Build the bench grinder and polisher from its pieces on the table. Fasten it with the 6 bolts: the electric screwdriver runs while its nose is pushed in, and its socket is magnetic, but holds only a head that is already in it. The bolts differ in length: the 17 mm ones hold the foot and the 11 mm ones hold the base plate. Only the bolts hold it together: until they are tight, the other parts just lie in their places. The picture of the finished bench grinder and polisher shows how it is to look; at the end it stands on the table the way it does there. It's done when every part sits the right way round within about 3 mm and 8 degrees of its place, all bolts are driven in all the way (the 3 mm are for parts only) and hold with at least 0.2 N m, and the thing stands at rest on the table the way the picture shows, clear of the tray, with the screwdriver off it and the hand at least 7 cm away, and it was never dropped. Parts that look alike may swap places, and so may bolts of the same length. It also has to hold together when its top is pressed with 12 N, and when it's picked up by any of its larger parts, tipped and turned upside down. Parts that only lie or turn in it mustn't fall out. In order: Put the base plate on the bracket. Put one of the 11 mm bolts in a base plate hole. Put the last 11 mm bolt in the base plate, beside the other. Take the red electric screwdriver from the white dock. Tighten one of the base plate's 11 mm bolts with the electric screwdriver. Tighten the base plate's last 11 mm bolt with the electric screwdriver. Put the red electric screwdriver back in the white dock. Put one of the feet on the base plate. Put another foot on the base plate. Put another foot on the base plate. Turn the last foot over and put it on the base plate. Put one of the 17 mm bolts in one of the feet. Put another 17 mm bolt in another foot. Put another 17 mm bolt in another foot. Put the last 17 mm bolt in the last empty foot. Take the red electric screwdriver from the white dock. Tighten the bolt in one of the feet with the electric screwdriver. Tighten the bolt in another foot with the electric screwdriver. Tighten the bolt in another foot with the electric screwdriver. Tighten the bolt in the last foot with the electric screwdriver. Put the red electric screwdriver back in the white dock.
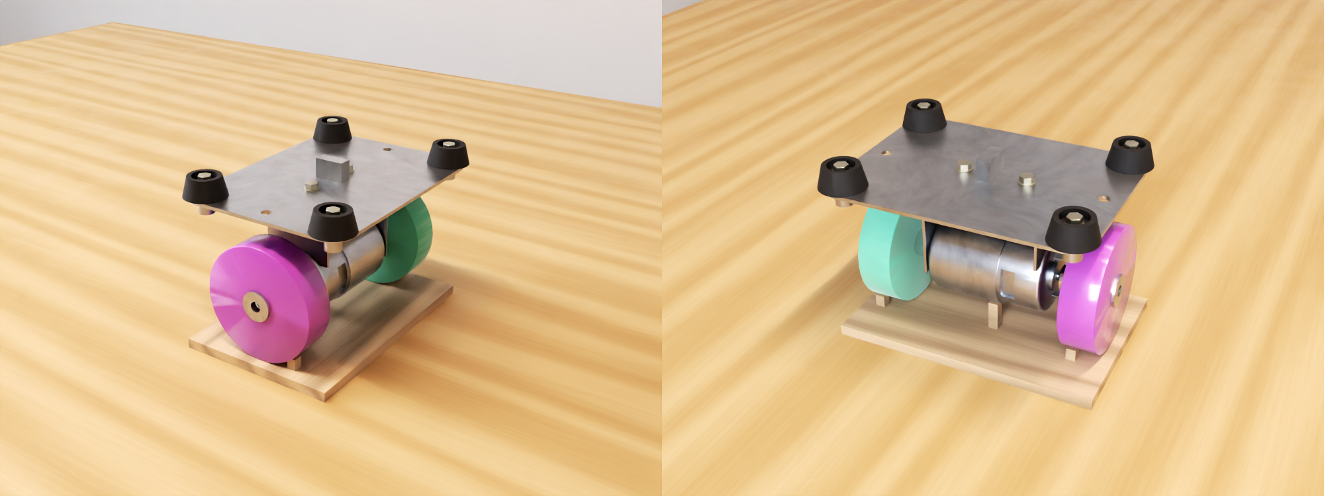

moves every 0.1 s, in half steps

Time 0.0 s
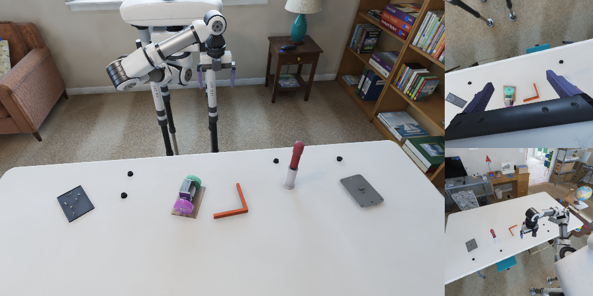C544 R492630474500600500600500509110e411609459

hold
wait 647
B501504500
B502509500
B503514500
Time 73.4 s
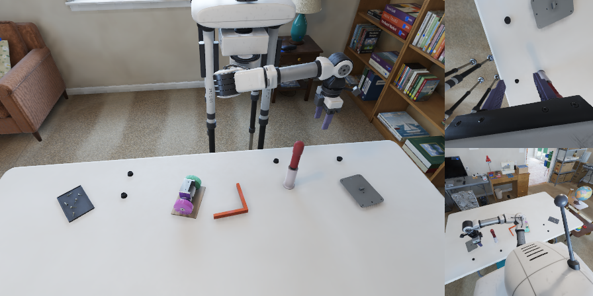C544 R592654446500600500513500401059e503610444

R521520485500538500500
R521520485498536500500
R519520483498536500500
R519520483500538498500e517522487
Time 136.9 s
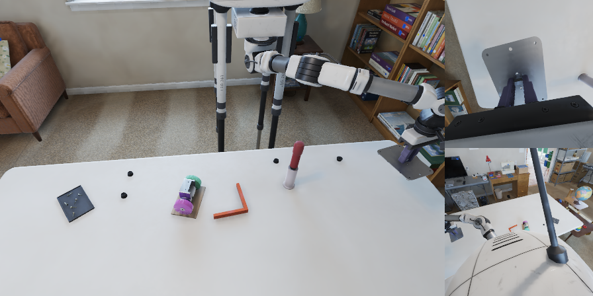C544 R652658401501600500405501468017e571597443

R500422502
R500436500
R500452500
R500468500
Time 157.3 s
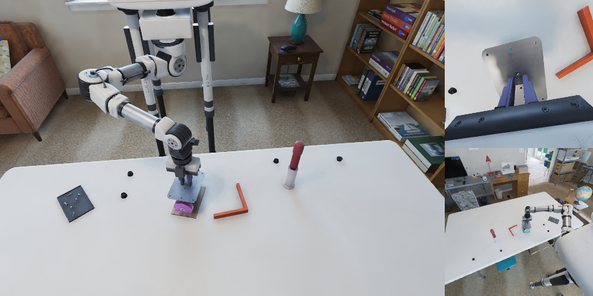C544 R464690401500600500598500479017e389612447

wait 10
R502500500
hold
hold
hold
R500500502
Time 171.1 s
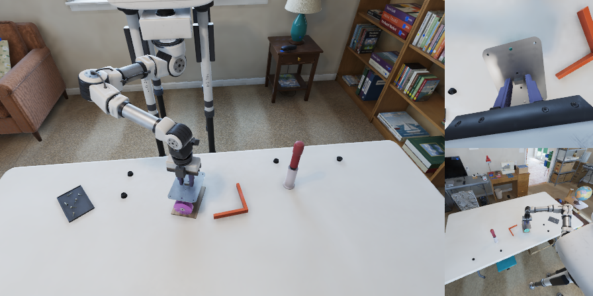C544 R464690401500600501598500479028e389612447

R496480502500508498500
R492476501502514498500
R486478501504522498500
R480480503506530498500
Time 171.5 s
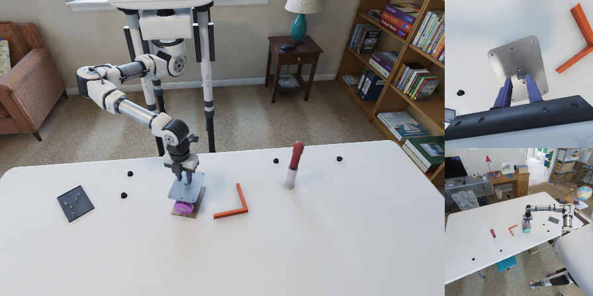C544 R463685402501600502595499468028e387610449

R470484504506534498500
R458490505506536498500
R449494507506536496500
R441496508506536494500
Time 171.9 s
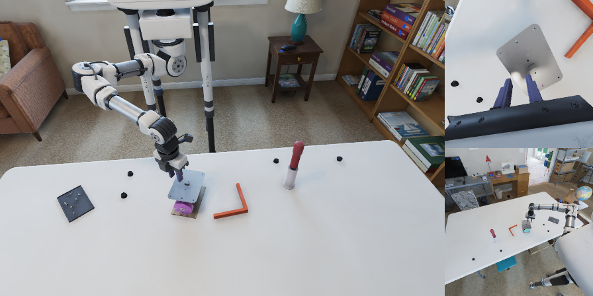C544 R454682403504600506583500444028e381609454

R433498509506538494494
R427498511506538496500
R421500511506536496500
R413502510504536494504
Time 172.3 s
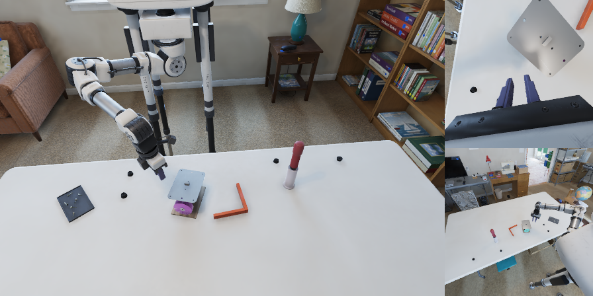C544 R441682405509599508567500426023e371609465

R407504510504538494500
R403504511504538494500
R401506511504536494500
R401508511502536494500
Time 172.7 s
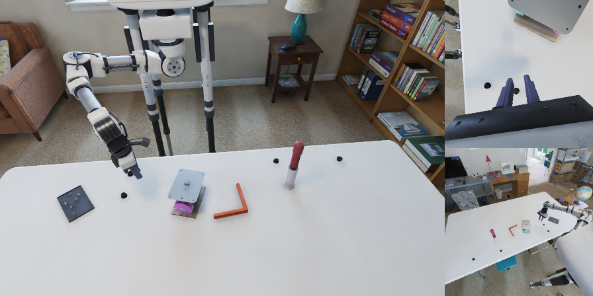C544 R420683407516598508543500410022e362610480

R401510509502534494500
R401510509502534494500
R401510509502536494500
R401512511500536494500
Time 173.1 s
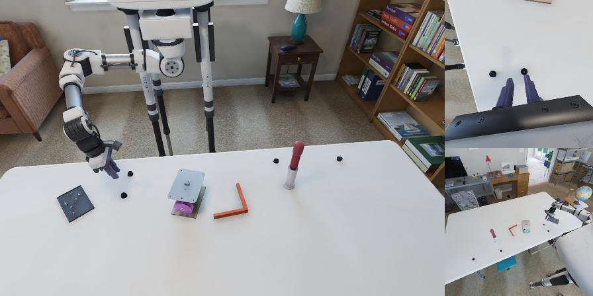C544 R398685409522597504518500402022e356613493

R401514509501536492500
R401514507501536492500
R403516507500536494500
R407520508498536494500
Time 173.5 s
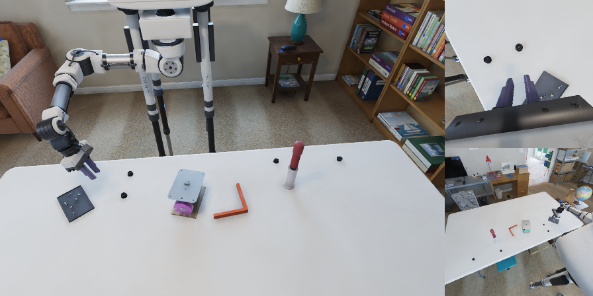C544 R377688411528596498490501400022e354617502

R411522506498536494500
R415524506498538494500
R421524505498538494500
R430524503496538494500
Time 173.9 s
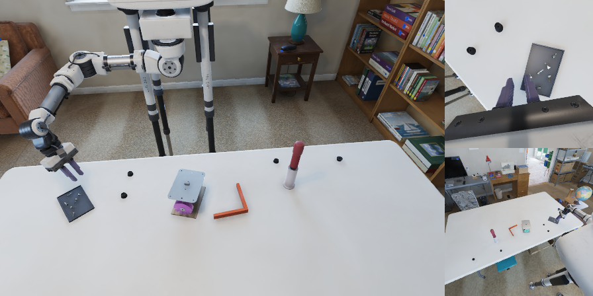C544 R356693413532594487460501409022e352623508

R440524502496536496500
R448528502496536496500
R454530501496536496500
R464532500494534496500
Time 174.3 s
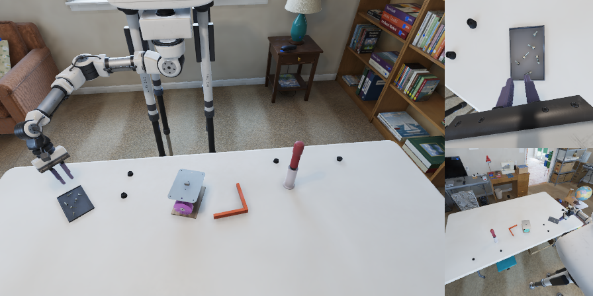C544 R344699413530592476436501423022e352627512

R474530500494530496500
R482524499496524498500
R490518499498518498500
R496510500498510500500
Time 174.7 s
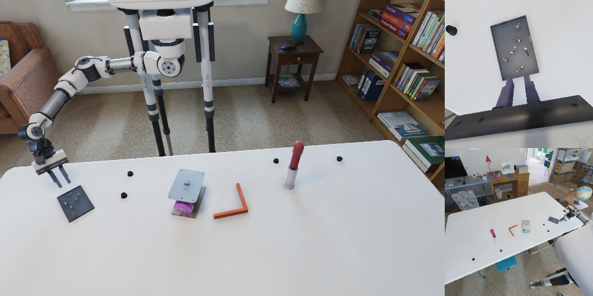C544 R340704413528591468424501435022e352631515

R498504500500504500500
R498500500500502500500
R500500500
hold
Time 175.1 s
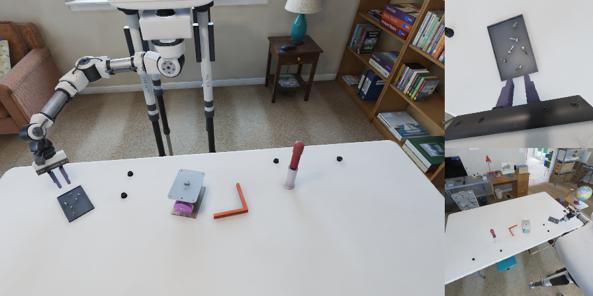C544 R339705413527590467421501438022e352631515

hold
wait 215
R500498500
R500494498
R502490496500502500500
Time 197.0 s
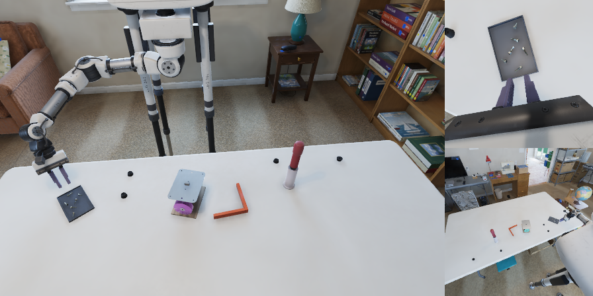C544 R339704412527590467421501438022e352631515

R505488490498506498500
R511488479496512498500
R520490467496516498500e501486490
R529496456494522496500
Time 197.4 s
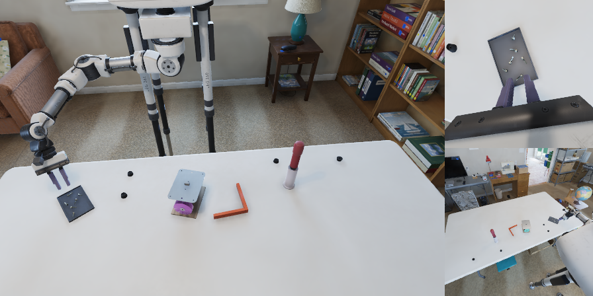C544 R343701407525589462416501446022e352629514

R534502446492530495505
R536510440490534495500
R538508436490534495500
R536510438490532497500
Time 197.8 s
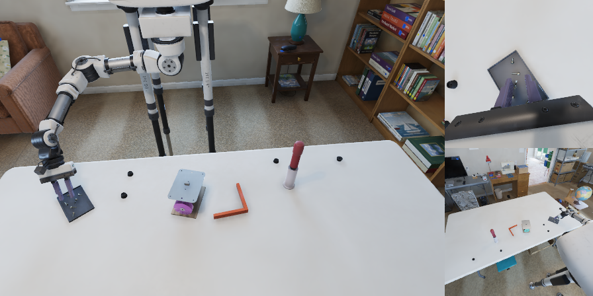C544 R351704394517586451405501469027e352628509

R532508442490530497500
R528510450490528497497
R521510461492522499500
R516510475496514500500
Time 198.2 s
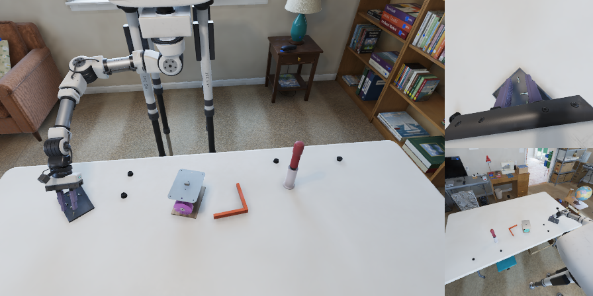C544 R356706384509582444401501486027e353625502

R509510487498508500500e503488482
R502508494
R500504498
R500504500
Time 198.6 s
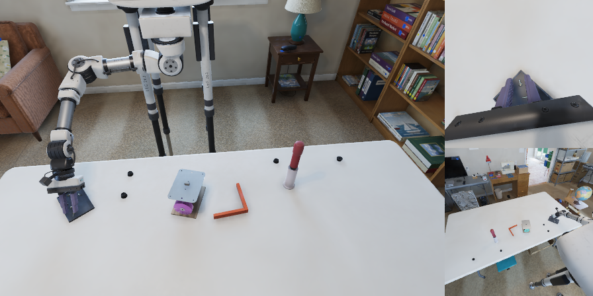C544 R357707383507582443401501489024e354624500

hold
hold
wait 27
R500500500500502500489
R500502500500500500500
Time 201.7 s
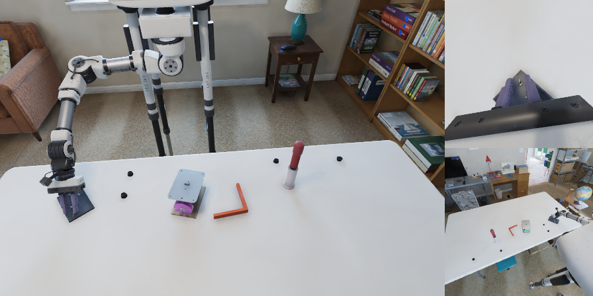C544 R357707383507582443401501489024e354624499

hold
R500506500
R500510500500498500500
R500514500
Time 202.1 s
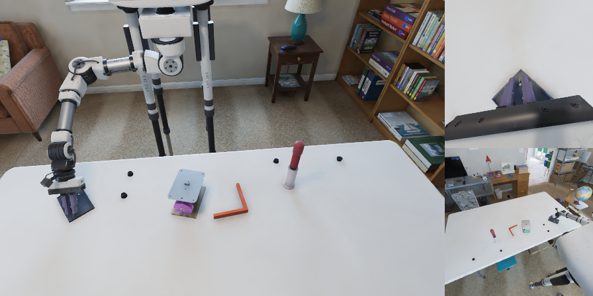C544 R357709383508582443401501488013e354625499

R500514500
R500510500
R500506500
R500504500
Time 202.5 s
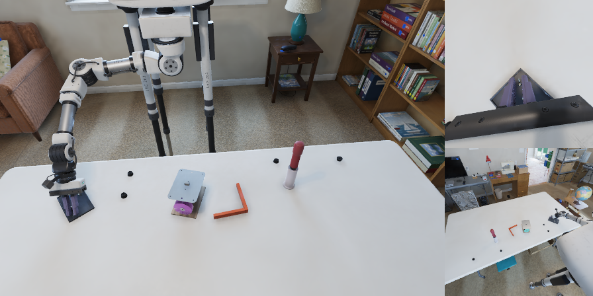C544 R357711383508582443401501488013e354627499

hold
R500502500
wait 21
R500500500500500500487
hold
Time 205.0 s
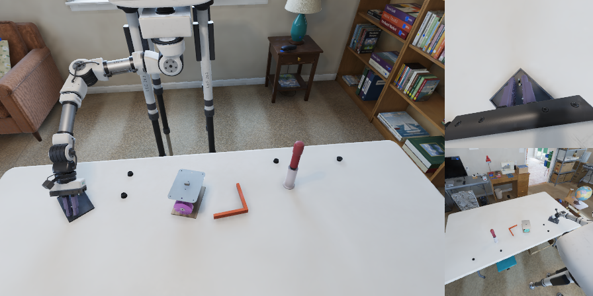C544 R357711383508582443401501488013e354627499

hold
hold
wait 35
R500498500
R506494500500498500500
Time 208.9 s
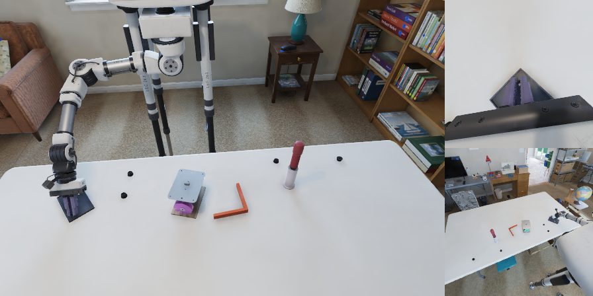C544 R357711383508582443401501488008e354627499

R514486501500494500500
R530480504500488500500
R547478509500480500500
R565478511500474500500
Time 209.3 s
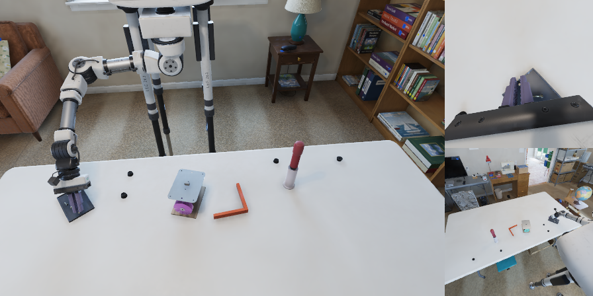C544 R365707384514582444403501477008e354625500

R581482514500468500500
R589488516500464500500
R591496516500464498500
R591504516500464498500
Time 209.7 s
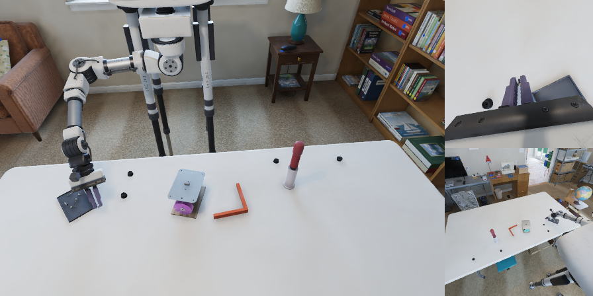C544 R384705387528582450412501452008e354626501

R591512518500464500500
R587516516500464500500
R577520515500468500500
R561520512500476498500
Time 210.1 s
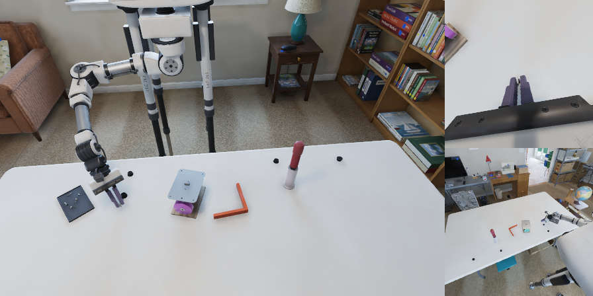C544 R400708391538582457425500434008e354630498

R541520509500484500500
R526516506500490500500
R512512503
R504506500500498500500
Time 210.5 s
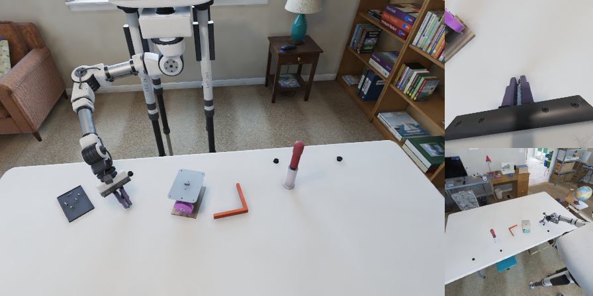C544 R407712392542582461431501427008e355633496

R500502500
R500502500500500500514
R498502500500500500507
hold
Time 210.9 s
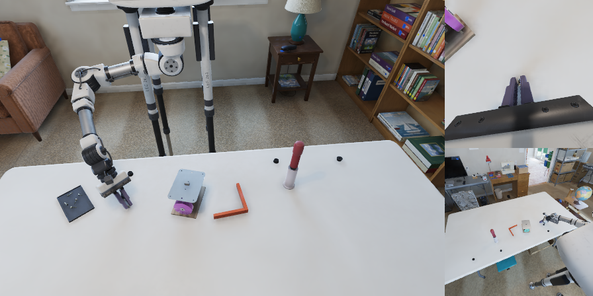C544 R407712392542582461432500427008e355634496

hold
hold
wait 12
R500500500500500500504
hold
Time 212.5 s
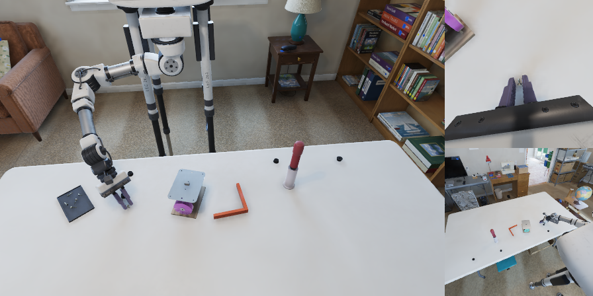C544 R407712392542582461432500427015e355634496

R500498500500500498500
R502496500496500496500
R500496500493502491500
R500494502489502487500
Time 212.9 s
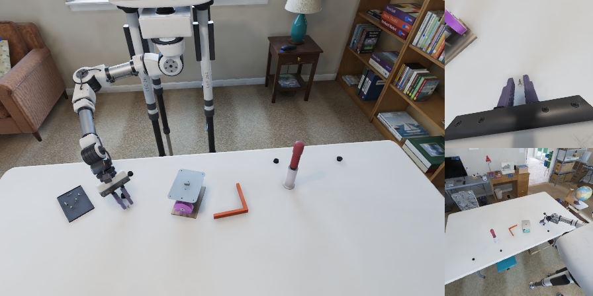C544 R407711392546578457431501428019e355636498

R500494502483500483500
R500494500479500479500
R500494500478502476500
R498496500478502476500
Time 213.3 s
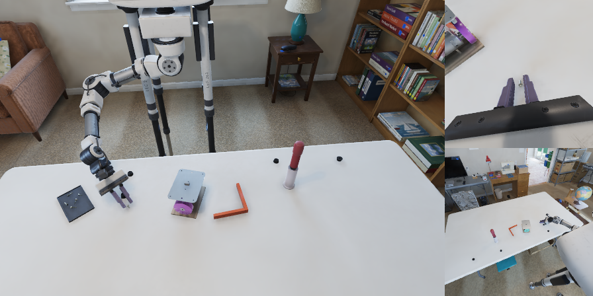C544 R407710392557562446431501428019e356649509

R498498500479500479500
R498500500483500483500
R498502500487502487500
R500504502491500491500
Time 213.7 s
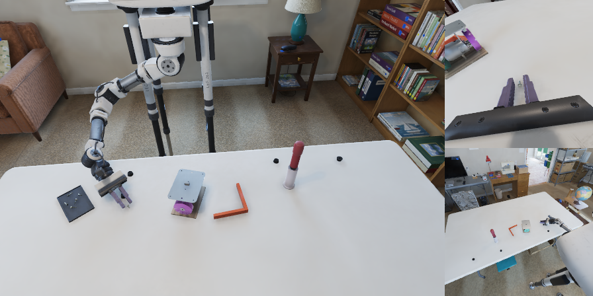C544 R406710392563549439430500428019e361664516

R500502502494500494500
R500502500
hold
hold
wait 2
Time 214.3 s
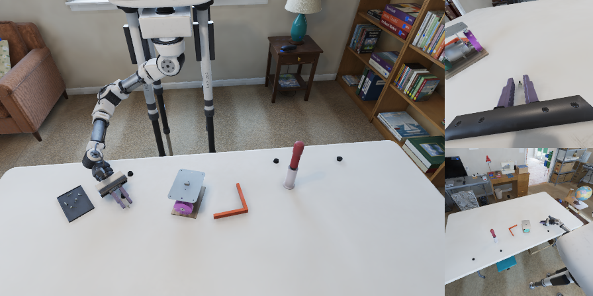C544 R406710392564546439430501428019e363667517

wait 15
R500500500500500500495
hold
hold
R500500500500500500505
hold
R500502500
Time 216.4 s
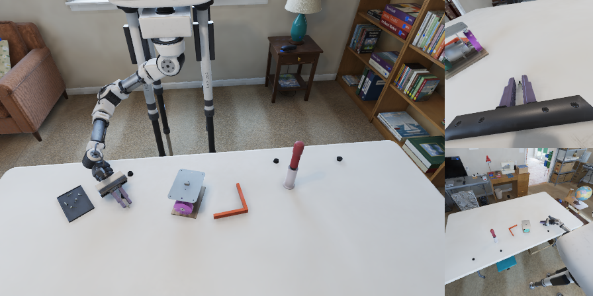C544 R406710392564546439430501428014e363667517

R500504500
R500506500
hold
R500504500
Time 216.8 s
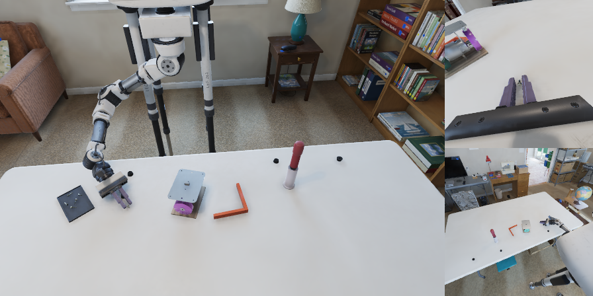C544 R406711392564546439430501428014e363668517

hold
hold
hold
hold
hold
hold
hold
hold
hold
hold
hold
hold
R500502500
hold
hold
R500504500
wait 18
R500504500502500500486
hold
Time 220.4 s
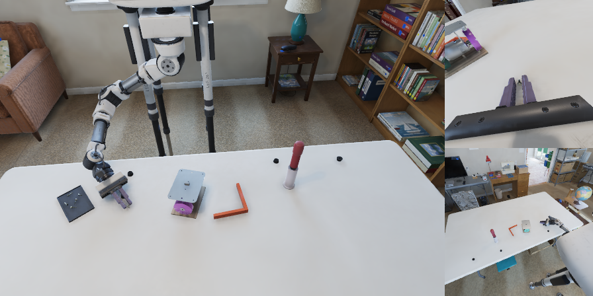C544 R406712392564546438430501428014e364668517

hold
hold
hold
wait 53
R500502500
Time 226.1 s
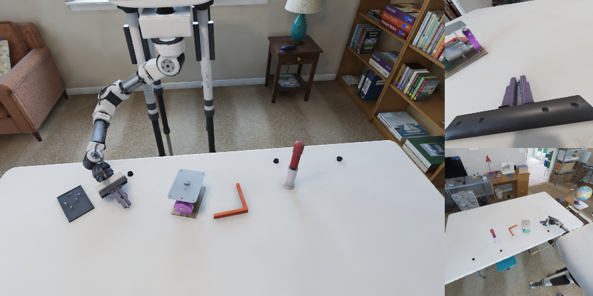C544 R406712392564546438430501428008e363668517

R502496502502498502500
R506486502502494504500
R512476503504490506500
R520468505507484509500
